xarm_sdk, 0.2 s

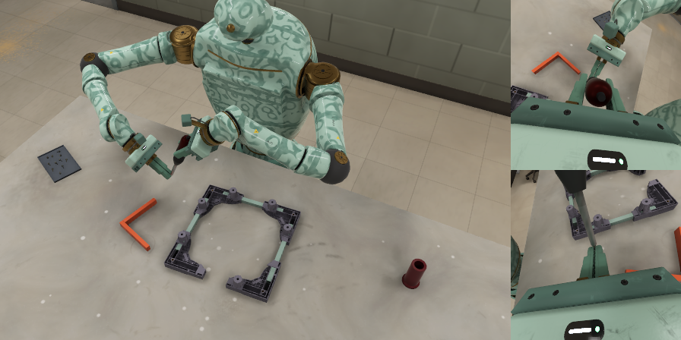R 501 -100 96, 0 80 -60, 100 0 0, 2. L 504 -28 242, 10 -74 -66, -97 -23 11, 32. Base. Camera 1201 548 1134, -60 -30 -74, -44 90 0
right.set_servo_cartesian([501.2, -100.1, 95.7, -179.9, -52.9, 89.8])
right.set_gripper_position(13)
left.set_servo_cartesian([503.5, -28.2, 242.0, 170.4, -48.0, -69.2])
left.set_gripper_position(244)
base.move(0.0, 0.0, 0.0)

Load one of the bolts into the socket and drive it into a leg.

right.set_servo_cartesian([500.5, -99.2, 97.0, -179.9, -53.2, 89.9])
right.set_gripper_position(0)
left.set_servo_cartesian([503.7, -29.6, 239.3, 170.8, -48.3, -69.3])
left.set_gripper_position(167)
